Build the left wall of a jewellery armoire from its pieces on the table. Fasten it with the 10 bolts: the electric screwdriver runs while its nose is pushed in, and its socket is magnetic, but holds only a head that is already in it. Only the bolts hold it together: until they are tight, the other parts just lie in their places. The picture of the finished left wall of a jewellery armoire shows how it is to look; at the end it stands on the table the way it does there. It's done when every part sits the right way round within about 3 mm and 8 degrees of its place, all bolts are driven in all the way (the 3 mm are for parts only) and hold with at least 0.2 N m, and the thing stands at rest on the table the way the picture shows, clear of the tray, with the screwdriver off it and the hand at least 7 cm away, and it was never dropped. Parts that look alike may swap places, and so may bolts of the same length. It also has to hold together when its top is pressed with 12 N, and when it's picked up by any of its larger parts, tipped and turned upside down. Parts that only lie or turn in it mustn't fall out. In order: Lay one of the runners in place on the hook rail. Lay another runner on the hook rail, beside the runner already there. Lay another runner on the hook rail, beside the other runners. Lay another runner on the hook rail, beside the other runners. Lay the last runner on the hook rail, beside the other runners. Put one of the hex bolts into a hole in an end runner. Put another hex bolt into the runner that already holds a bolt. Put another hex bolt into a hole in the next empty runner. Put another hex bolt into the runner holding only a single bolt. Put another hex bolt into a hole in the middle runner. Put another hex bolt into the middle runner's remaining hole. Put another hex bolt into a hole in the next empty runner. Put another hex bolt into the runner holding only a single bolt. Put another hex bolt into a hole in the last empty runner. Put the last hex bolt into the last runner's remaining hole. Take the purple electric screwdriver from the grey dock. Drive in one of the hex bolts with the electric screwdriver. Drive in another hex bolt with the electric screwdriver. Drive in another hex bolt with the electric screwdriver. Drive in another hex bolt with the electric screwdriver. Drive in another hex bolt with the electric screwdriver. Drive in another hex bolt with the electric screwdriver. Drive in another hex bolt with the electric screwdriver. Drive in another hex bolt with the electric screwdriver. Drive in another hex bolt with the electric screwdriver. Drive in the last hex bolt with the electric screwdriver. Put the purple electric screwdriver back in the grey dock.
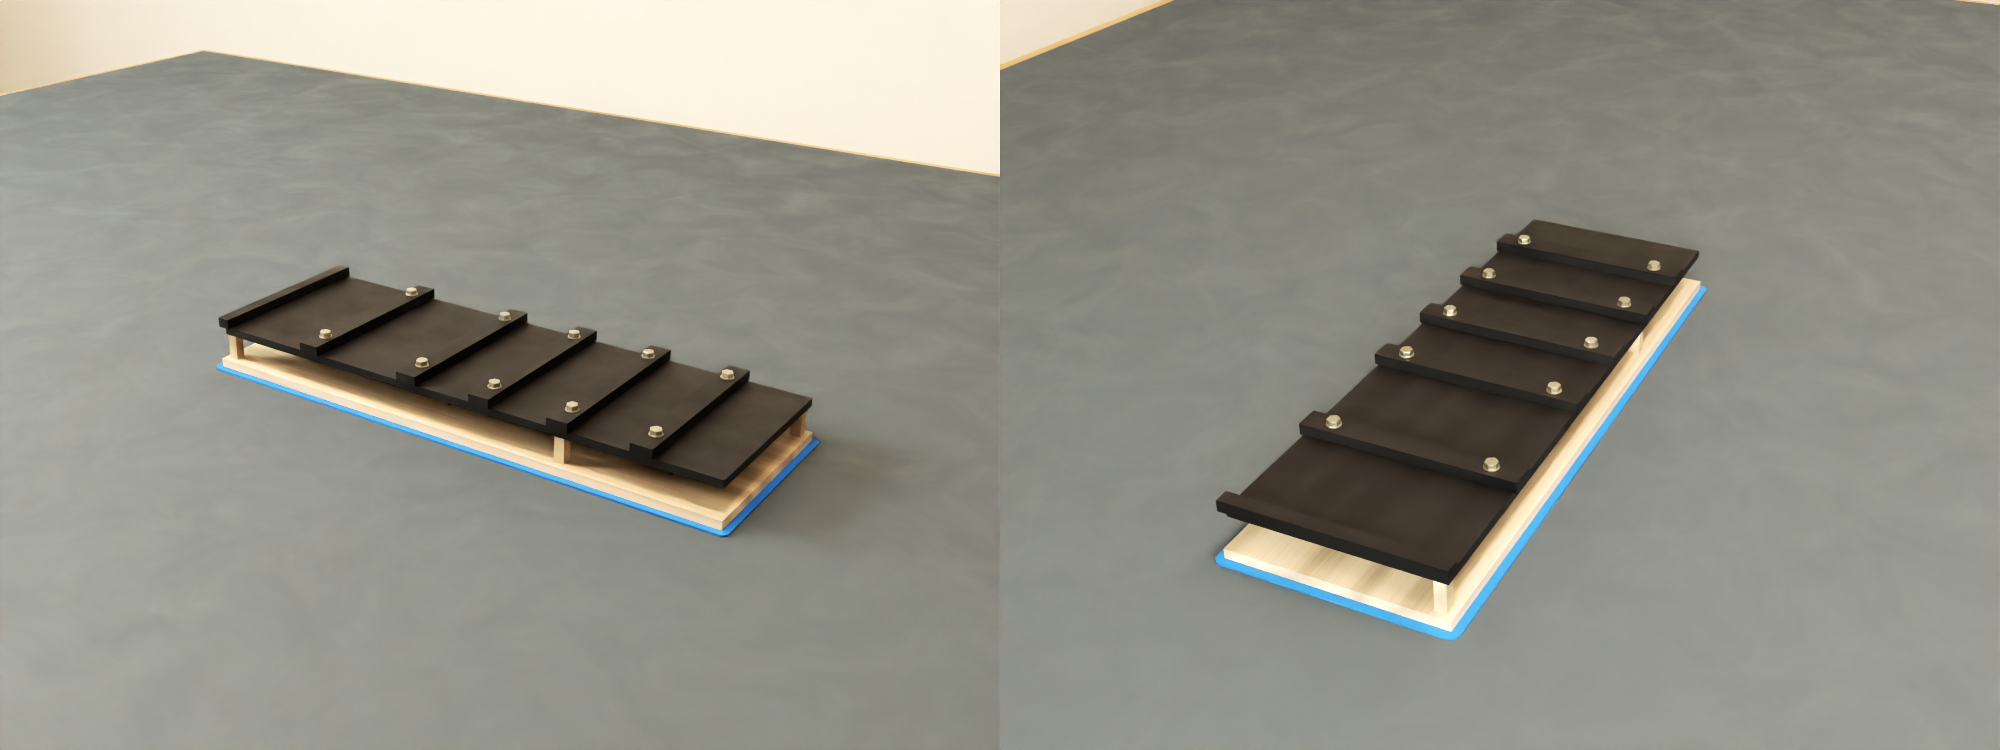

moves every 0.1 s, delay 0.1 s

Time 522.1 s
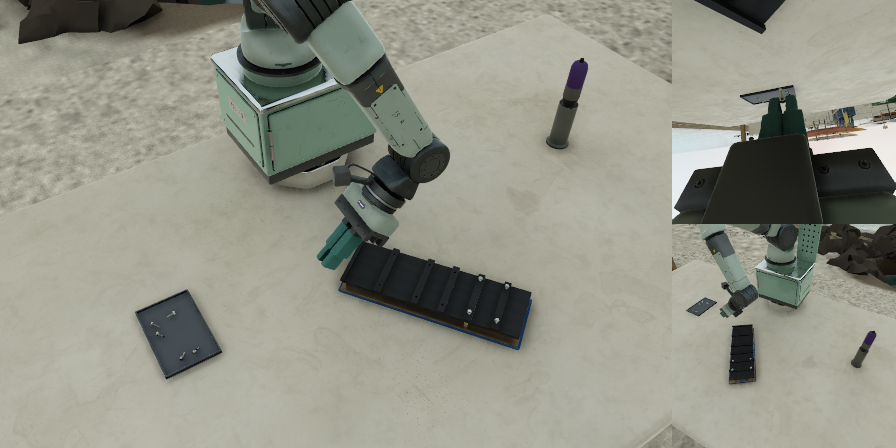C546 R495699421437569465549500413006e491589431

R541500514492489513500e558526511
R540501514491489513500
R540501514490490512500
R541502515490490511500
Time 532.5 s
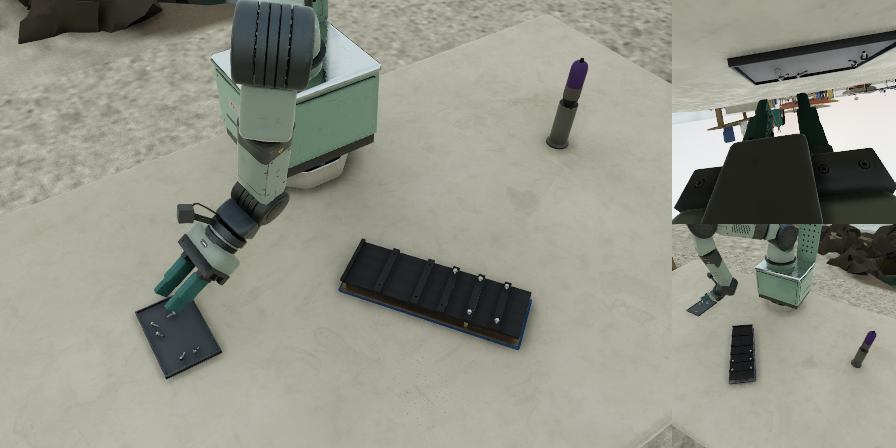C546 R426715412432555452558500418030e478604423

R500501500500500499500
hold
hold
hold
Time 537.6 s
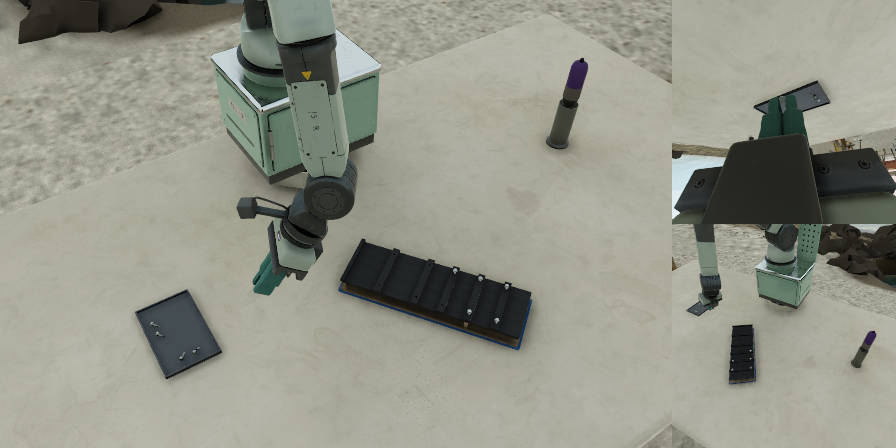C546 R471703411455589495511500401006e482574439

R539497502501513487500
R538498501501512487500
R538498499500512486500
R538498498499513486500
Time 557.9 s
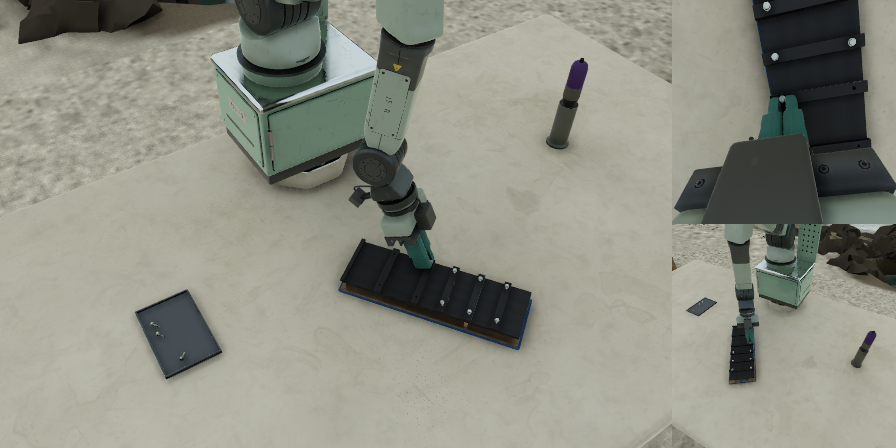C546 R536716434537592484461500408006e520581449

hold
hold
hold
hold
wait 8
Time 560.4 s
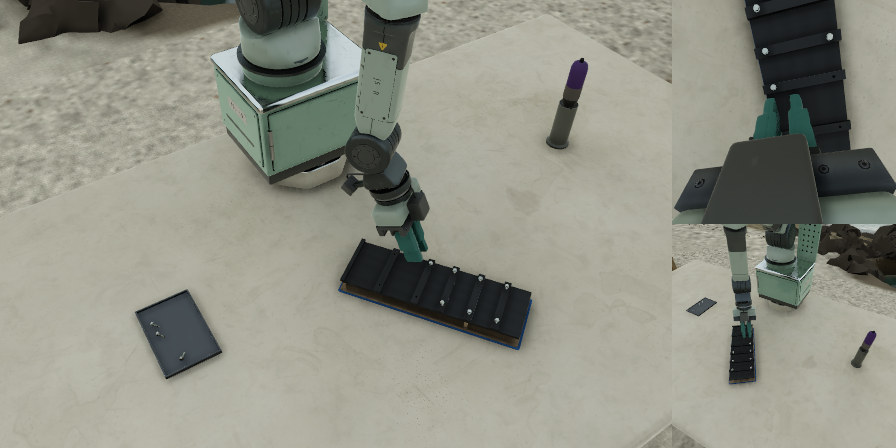C546 R530708432534593484457500410023e513574451

R463487485505513509500
R462489485506515510500
R462491486507515510500
R463493487507514509500
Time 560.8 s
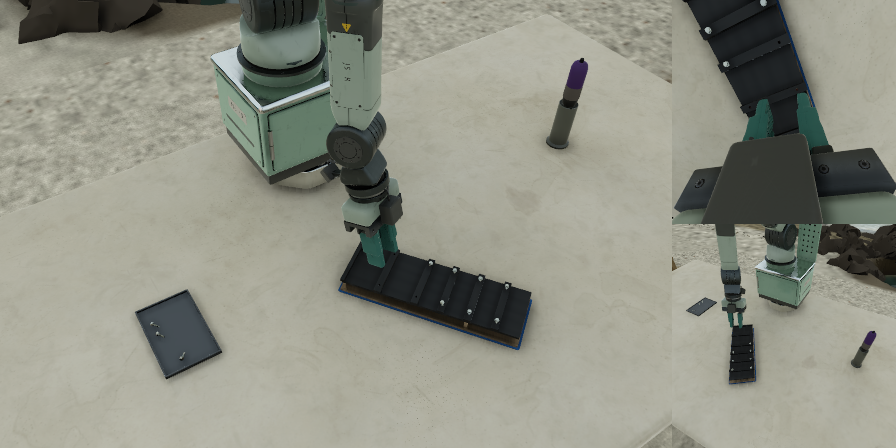C546 R515703426518597486441500419030e499566450

R461495486508514509500
R463497484508514508500
R461498483509514508500
R463498485509514507500
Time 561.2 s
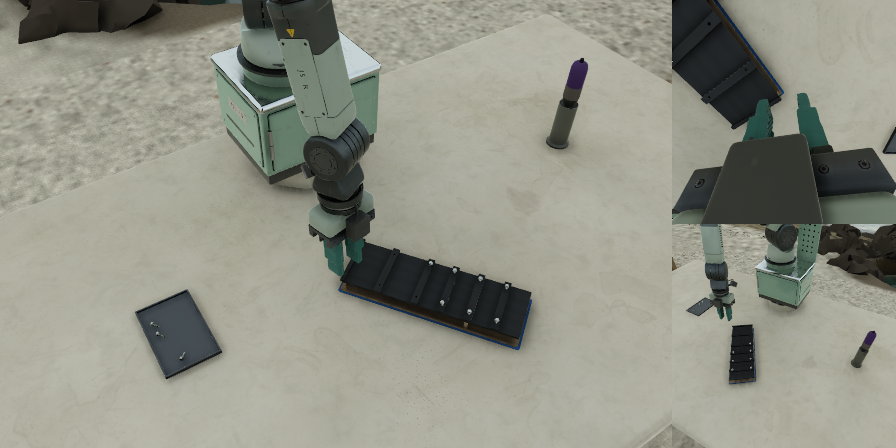C546 R499701420504600495425500433030e478566445

R461498485510514507500
R462500486510514507500e469513491
R462501486510514506500
R461502485510514505500
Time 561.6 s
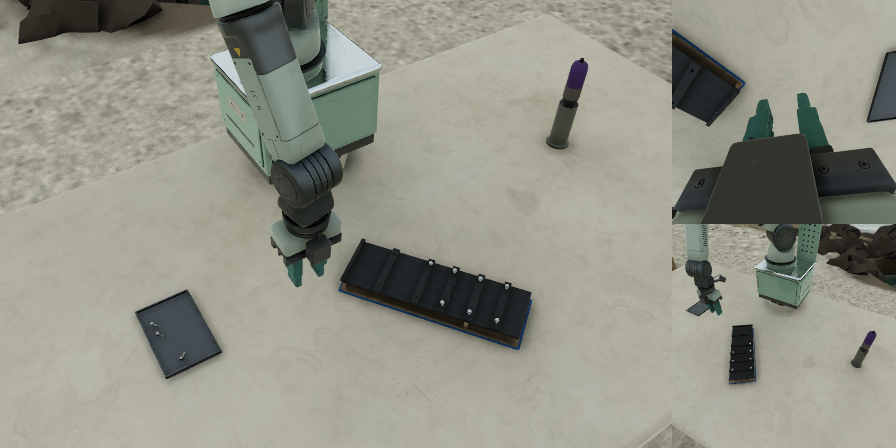C546 R483700414494599510413500450030e464570442

R460504484510514505500
R460505482511514505500
R461506482511514504500
R463508483511514503500
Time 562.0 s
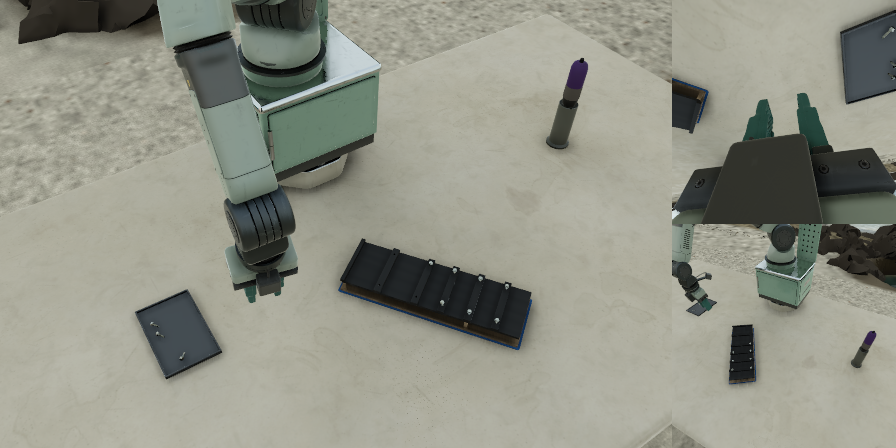C546 R466702407492596527405500469030e454579437

R463510484511515503500
R466510484511514503500
R467510484511513502500
R466512485512514501500
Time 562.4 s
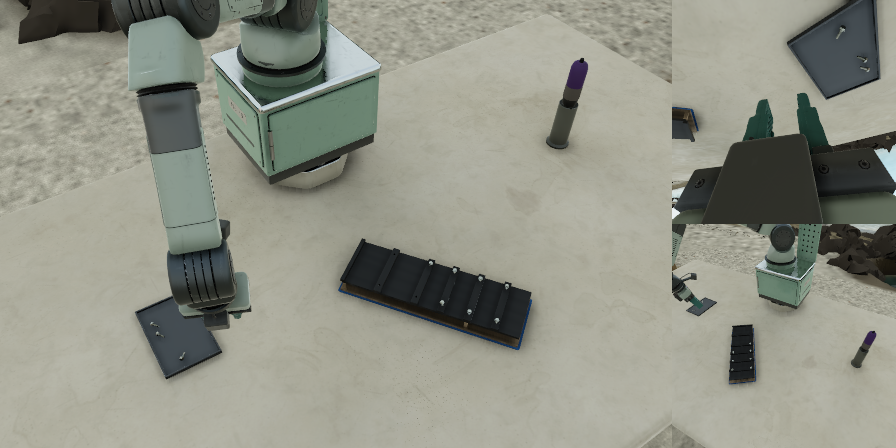C546 R451705400495590544401500489030e447592431

R466516487512514500500
R471520488511514500500
R478521490510513499500
R487519494509511499500
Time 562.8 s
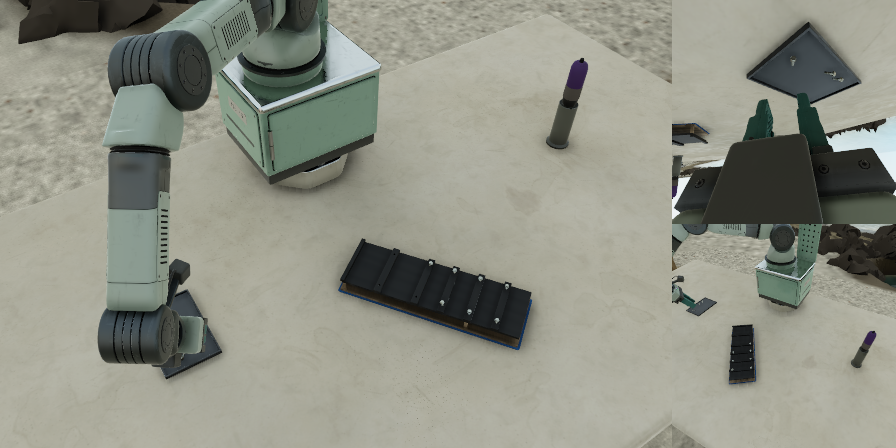C546 R438713394508580560401500512030e442620426

R494514497506508500500
R499507498503504500500
hold
R500500500
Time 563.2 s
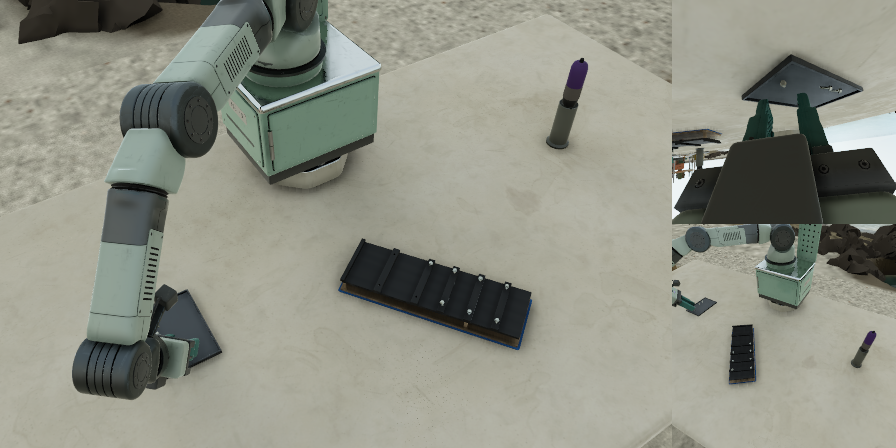C546 R436717393513576564402500520030e442631425

hold
hold
R500500500500500500481
R499501500
R498502501
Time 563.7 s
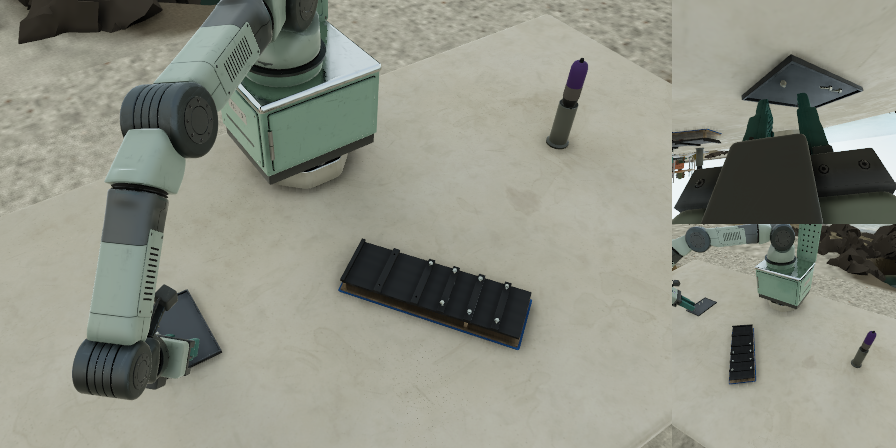C546 R436717393513576564402500520030e442631425

R498503501
R499504500
R499505500
R499505500
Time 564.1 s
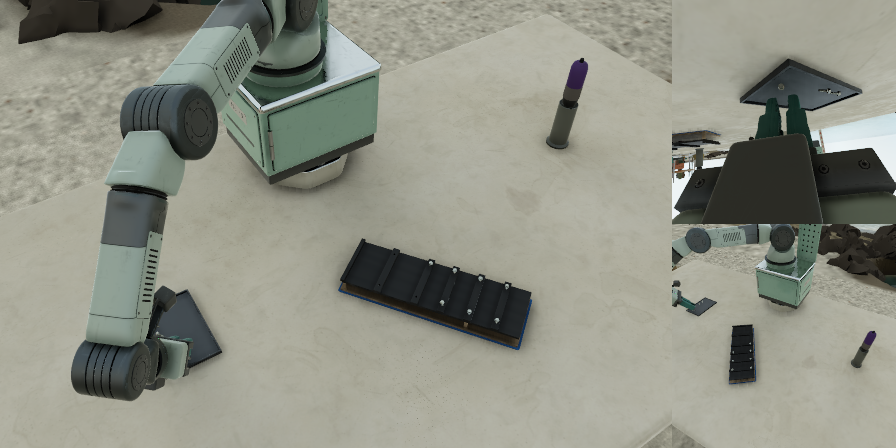C546 R435718393513576564402500520011e442632425

R500505500
R500505500
R500504500
R500503500
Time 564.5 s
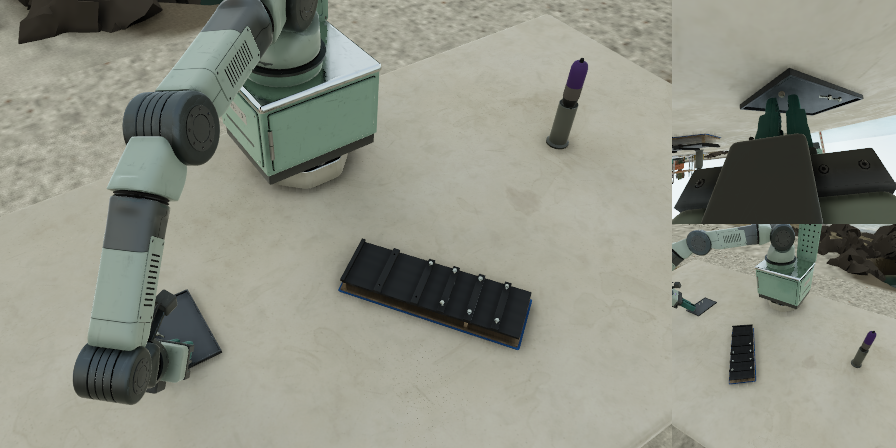C546 R435720393513576564402500520011e442635425

hold
R500502500
R500501500499500500489
hold
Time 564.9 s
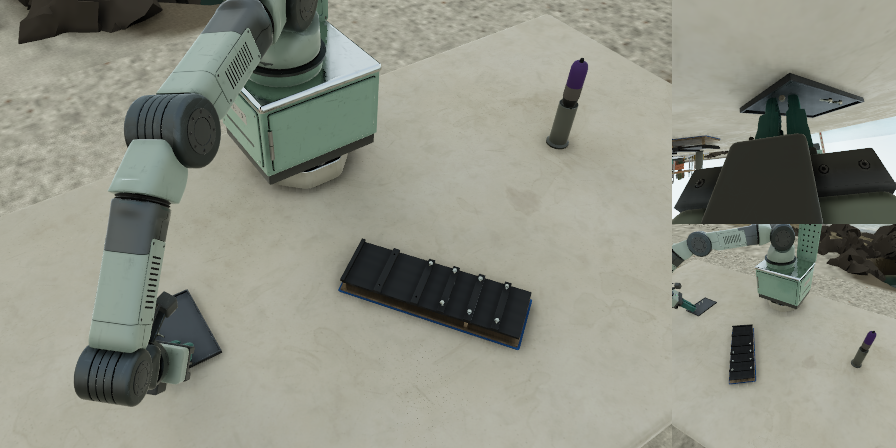C546 R435721393513576564402500520011e442636425

R500500500500500500500
hold
hold
hold
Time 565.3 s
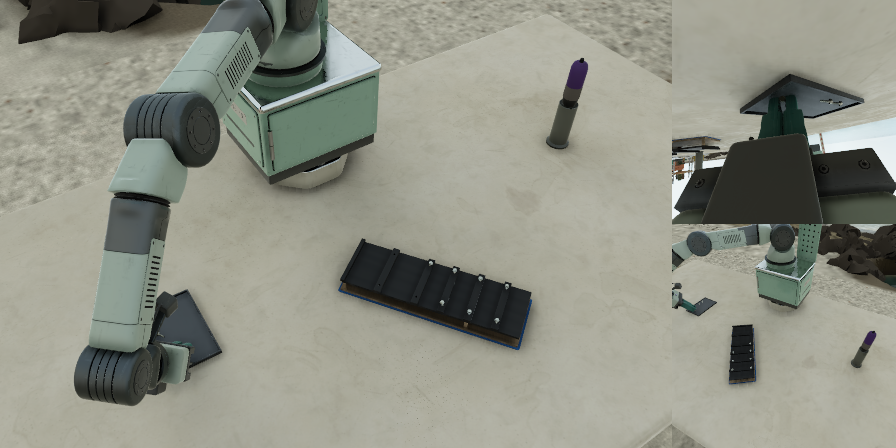C546 R435721393513576563402500520006e442635425

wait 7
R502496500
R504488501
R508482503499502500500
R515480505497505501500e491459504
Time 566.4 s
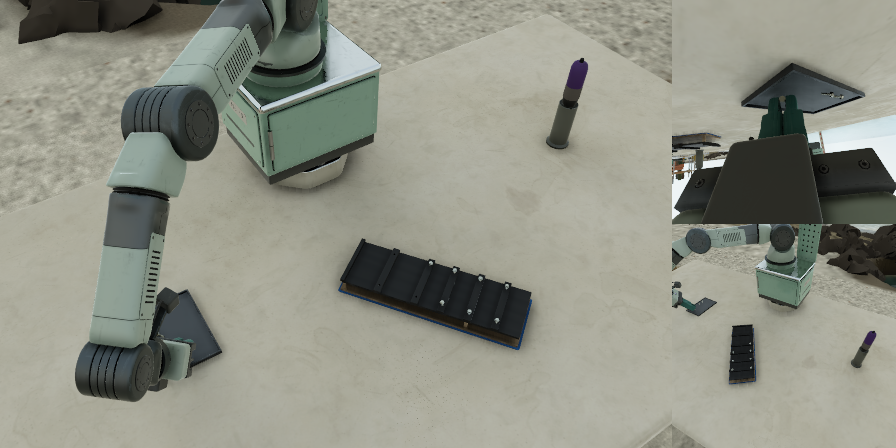C546 R436718394513576563402500520006e442632425

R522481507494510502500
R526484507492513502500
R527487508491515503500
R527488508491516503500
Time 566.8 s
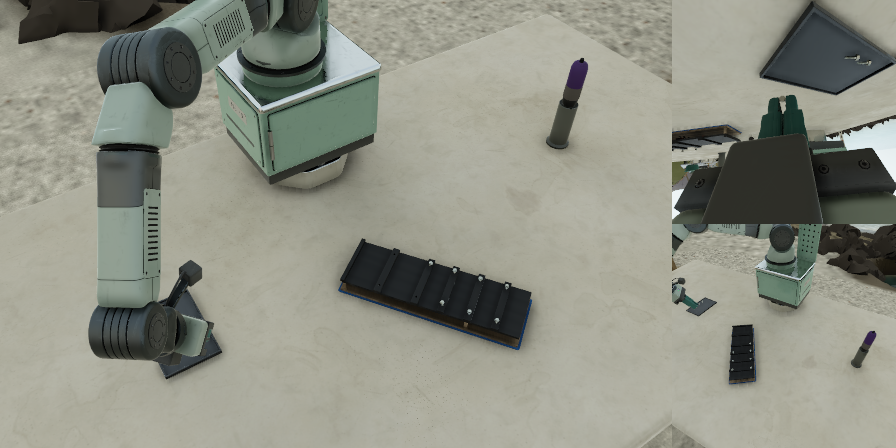C546 R446711397519582554406499534006e438614428

R528489508491517504500
R529491508491517505500
R530492507492516505500
R529493506492516505500
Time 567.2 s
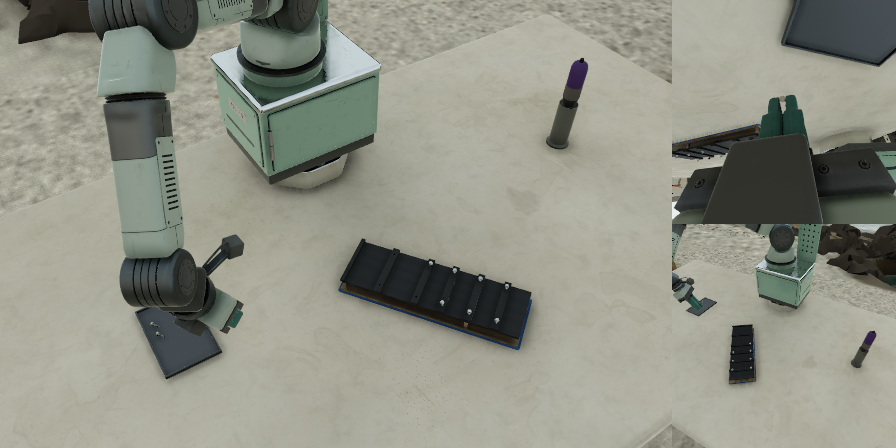C546 R458707400524590537417499556006e440596433

R530493506492516506500
R530494506492516507500
R530494506493516507500
R529495507494515507500
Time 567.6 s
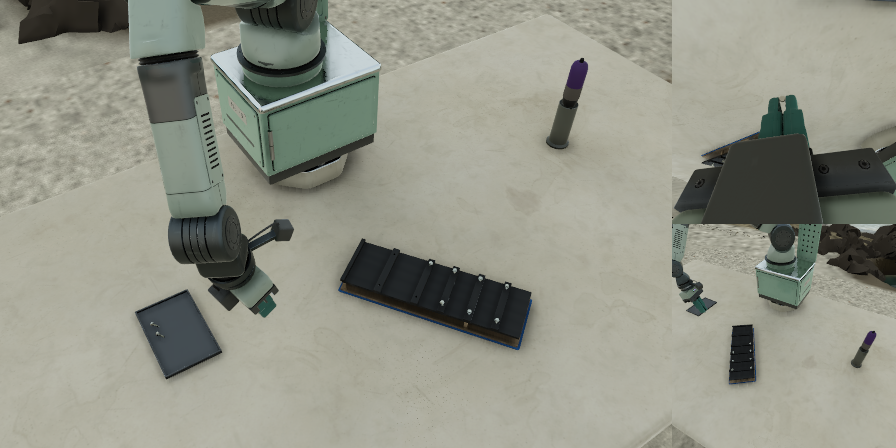C546 R470705403522595521432500574006e448583436

R529495507494515508500
R529496507495516509500
R530497507495516509500
R530498507495516509500
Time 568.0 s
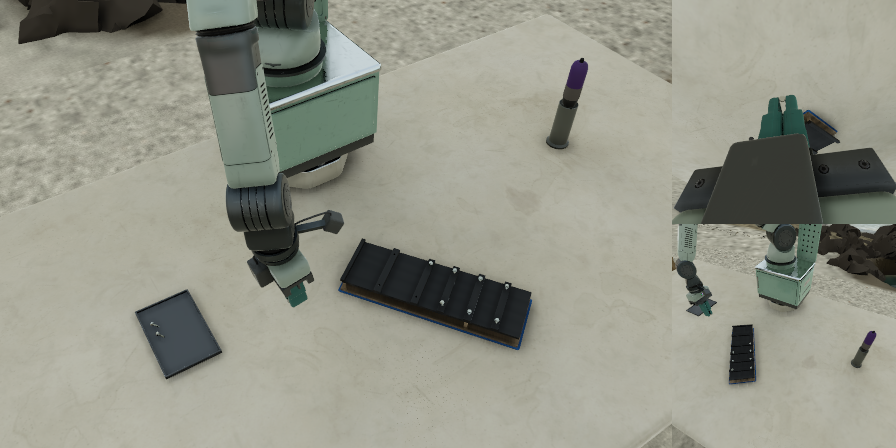C546 R483703406513599508451499587006e463574439

R530499507496516509500
R531499507497516510500
R531500507497515510500
R531500507497515510500
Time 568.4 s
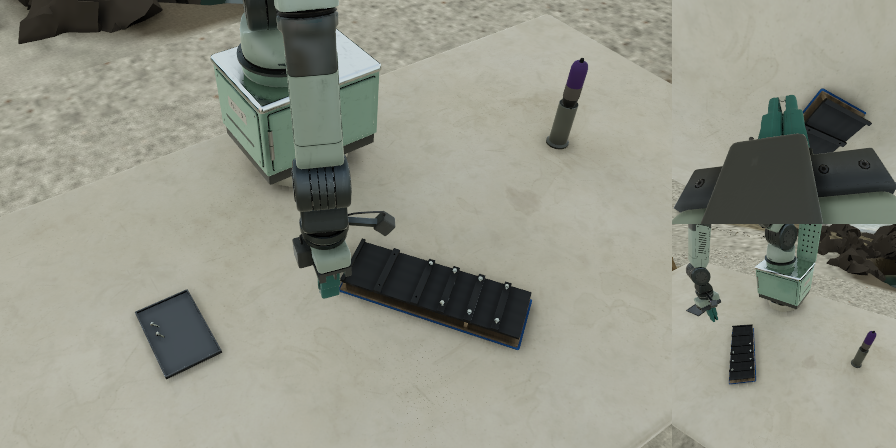C546 R496702409501600501473499596006e486570443

R530500508498516510500
R531500508499516510500
R531502507500516510500e550513520
R531503507500516511500
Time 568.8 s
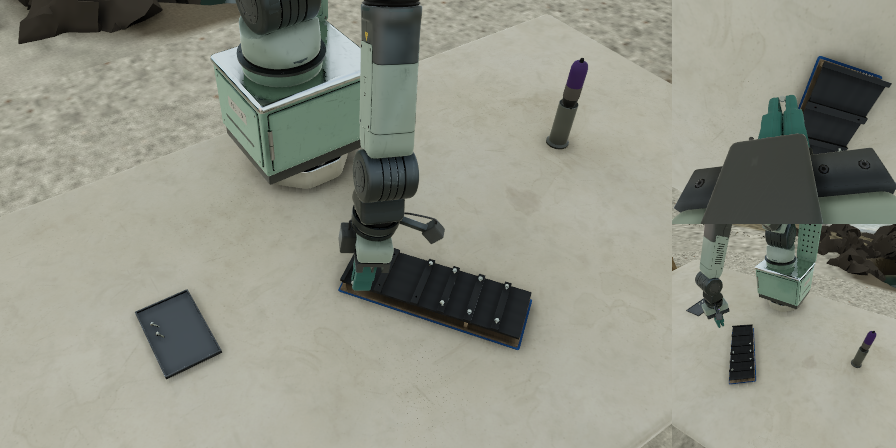C546 R508702412486599500496499600006e511572451

R530504506500516511500
R532505506501516510500
R531506506502516510500
R529508505503516509500
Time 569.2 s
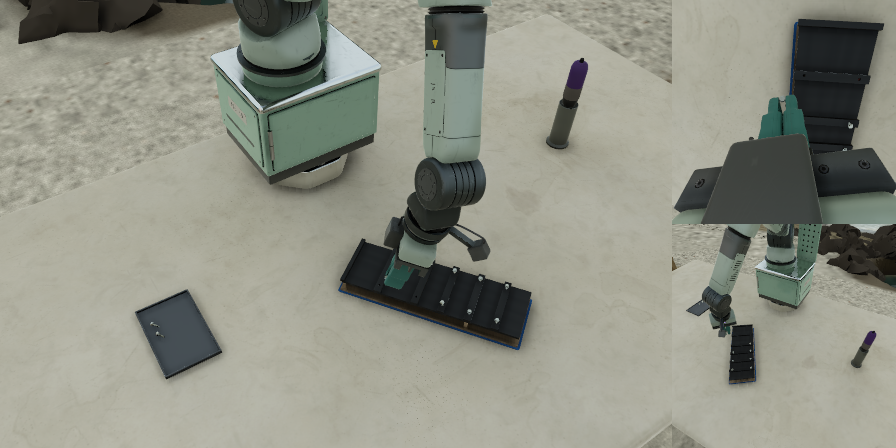C546 R523704415470595507522500597006e533584460

R524510504503514508500
R515511503502511507500
R509509502501508505500
R503505501
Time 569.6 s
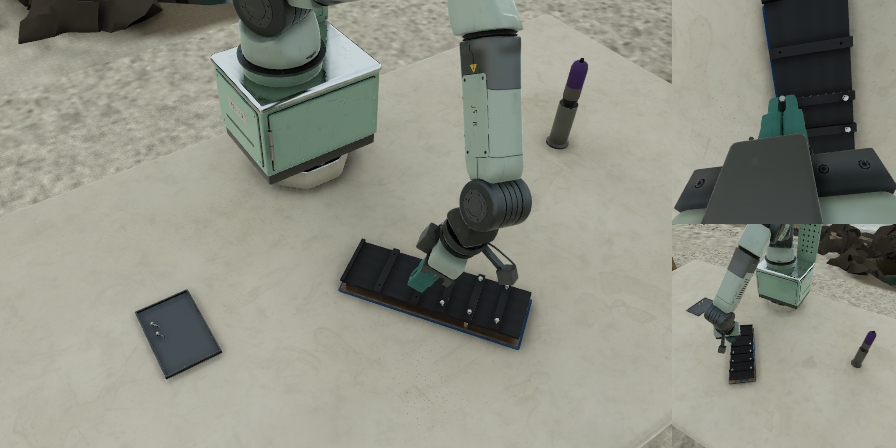C546 R531708416462591516539500592006e540594460

hold
hold
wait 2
R501501500
R503504499
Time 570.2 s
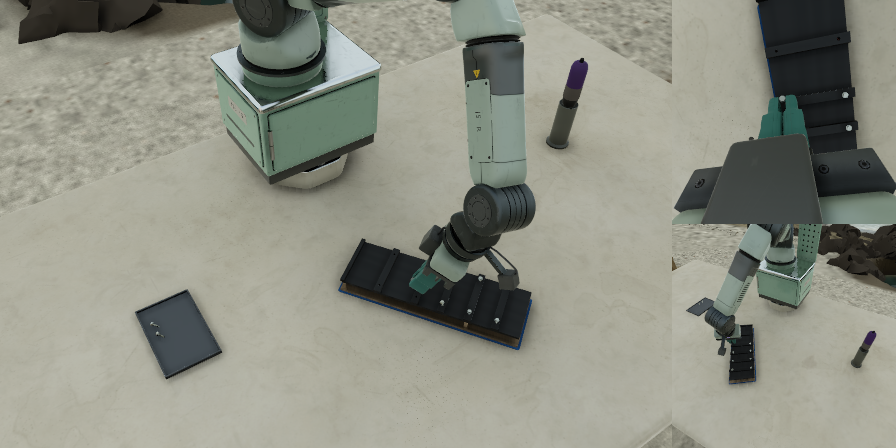C546 R530709416462591516540500592006e540595460

R504507498
R503509498
R502509499
R501508500
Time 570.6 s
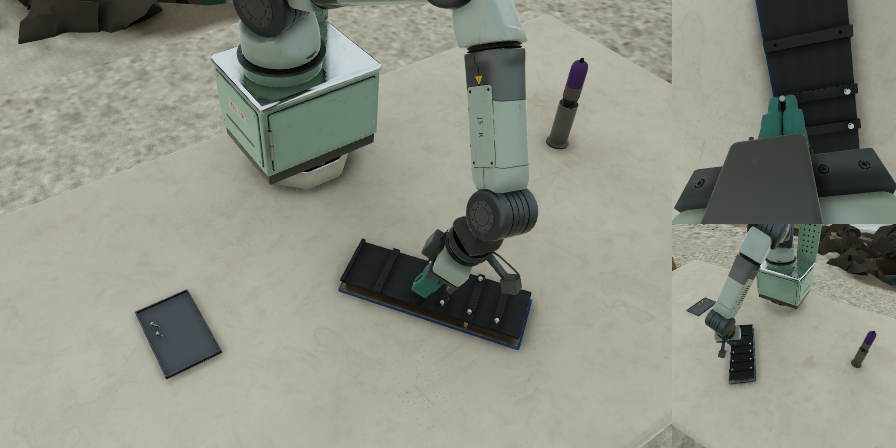C546 R532711416462591516539500592006e541597459

R500507500
R500506500
R500505500
R500504500
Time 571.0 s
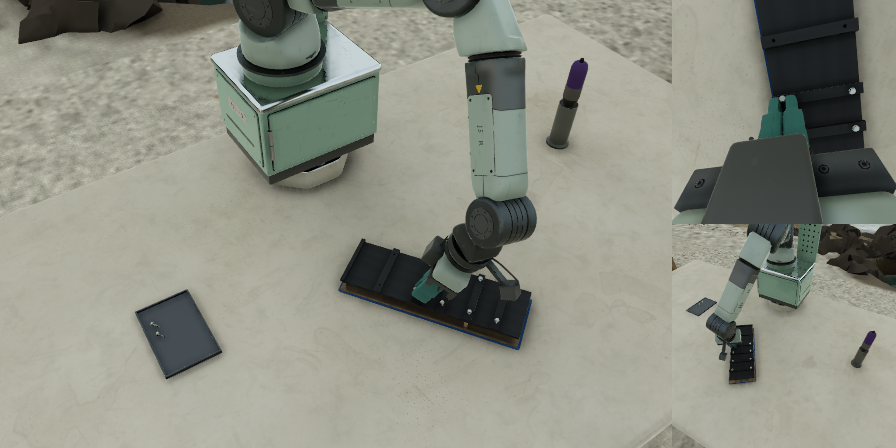C546 R532714415462591516539500592006e541600458

R500503500
R500502500
R500502500
hold
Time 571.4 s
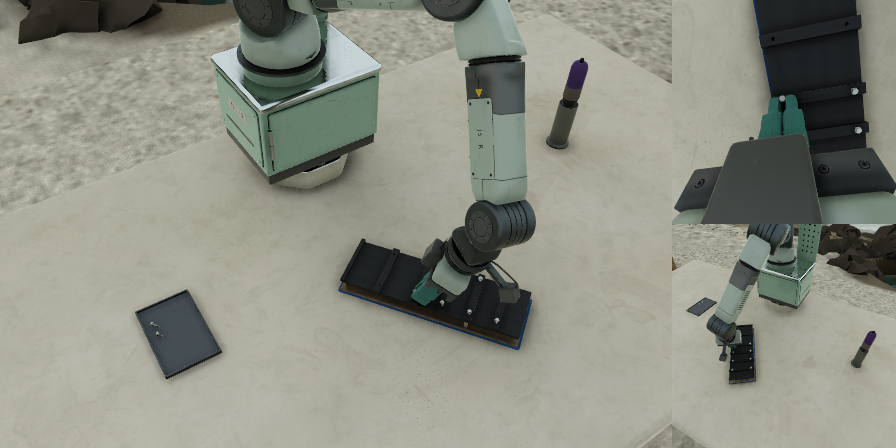C546 R532716415462591516539500592006e542601458

hold
R500501500
hold
R500501500
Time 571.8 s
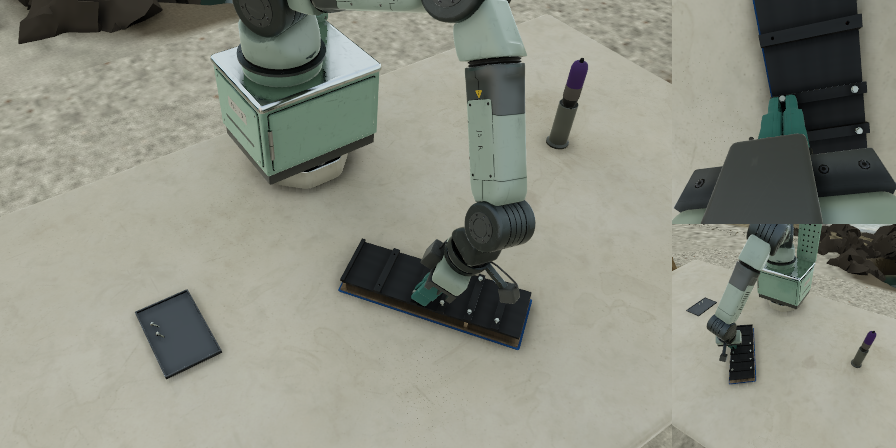C546 R532716415462591516539500592006e542601458

hold
hold
hold
hold
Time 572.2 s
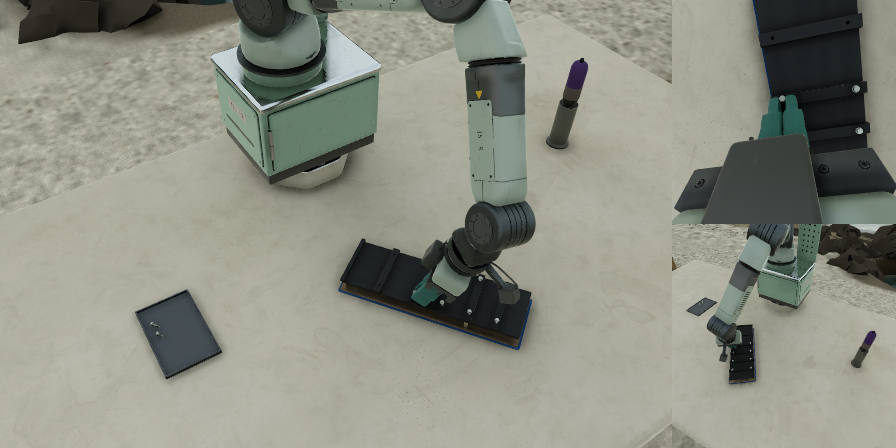C546 R532716415462591516539500592006e542601458

hold
R499501500
hold
hold
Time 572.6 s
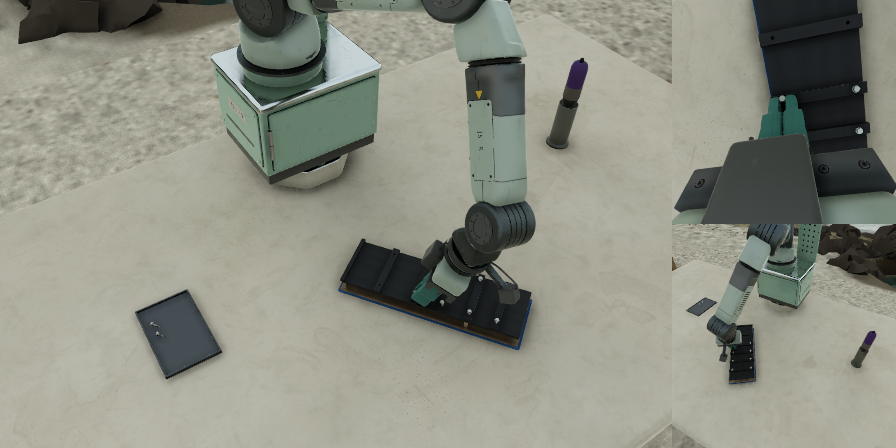C546 R532716415462591516539500592006e542601458

hold
hold
hold
hold
R499501500500500500514
